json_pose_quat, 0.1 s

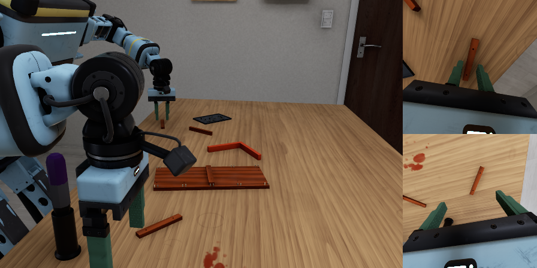R 501 -520 152, 0 0 -100, 0 -100 0, 110. L 312 473 36, 0 0 -100, -97 -25 0, 31. Base. Camera 646 -875 431, -12 94 -32, 99 13 1
{"right": {"position": [0.501, -0.520, 0.152], "rotation": [0.002, 1.000, -0.001, 0.000], "gripper": 0.110}, "left": {"position": [0.312, 0.473, 0.036], "rotation": [0.001, 0.791, -0.612, -0.001], "gripper": 0.031}, "base": [0.000, 0.000, 0.000]}

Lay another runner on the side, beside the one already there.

{"left": {"position": [0.312, 0.473, 0.022], "rotation": [0.002, 0.792, -0.611, -0.002]}}
